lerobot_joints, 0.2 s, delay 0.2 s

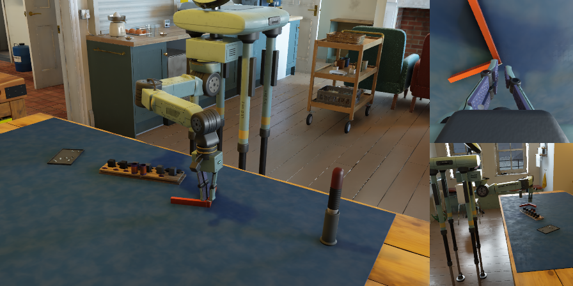R joints 6 94 -92 80 -83 87 72, 714 345 52, -2 5 -100, -4 100 5, 13. Torso joints 614. Base. Camera 1723 986 707, -79 -49 -37, -53 85 2
{"j1.pos": 6.3, "j2.pos": 94.5, "j3.pos": -91.6, "j4.pos": 80.4, "j5.pos": -83.1, "j6.pos": 86.7, "j7.pos": 71.6, "grip.pos": 11, "t1.pos": 613.5, "forward.pos": 0.0, "left.pos": 0.0, "turn_left.pos": 0.0}

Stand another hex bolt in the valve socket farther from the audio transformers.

{"j1.pos": 4.9, "j2.pos": 94.1, "j3.pos": -91.3, "j4.pos": 79.3, "j5.pos": -84.2, "j6.pos": 88.2, "j7.pos": 31.2, "grip.pos": 11, "t1.pos": 613.5, "forward.pos": 0.0, "left.pos": 0.0, "turn_left.pos": 0.0}
